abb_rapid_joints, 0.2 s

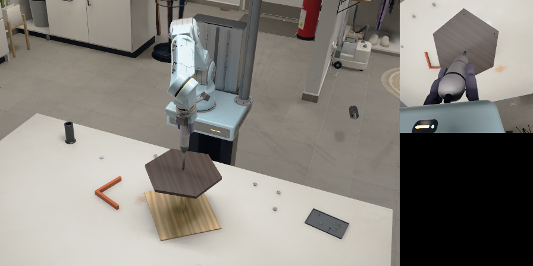R joints -3 40 21 68 -39 106 -3, 595 160 385, -28 5 -96, 16 99 1, 34. Torso joints 585. Base. Camera 1853 623 1266, -79 -27 -56, -36 93 6
MoveAbsJ [-3.3,40.4,20.9,67.8,-38.6,106.4,-2.5], vmax, fine, tool0;
g_MoveTo 34.0;
Set_torso [584.8];
Set_base [0.0,0.0,0.0];

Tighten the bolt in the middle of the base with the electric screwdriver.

MoveAbsJ [-3.4,40.7,20.8,67.9,-38.5,106.4,-2.4], vmax, fine, tool0;
g_MoveTo 0.0;
